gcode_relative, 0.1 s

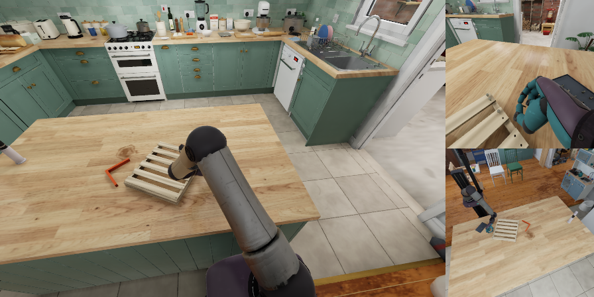R 627 163 36, 60 1 -80, 5 -100 2, 0, tips 17 37 106, 19 53 108, 6 44 69, -10 41 62, -21 40 55. Base. Camera 23 145 767, 70 -9 -71, -13 -99 0

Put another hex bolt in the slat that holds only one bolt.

G91 G1 X3.6 Y5.1 Z3.2 A1.1 B-6.1 C2.4 S0.0
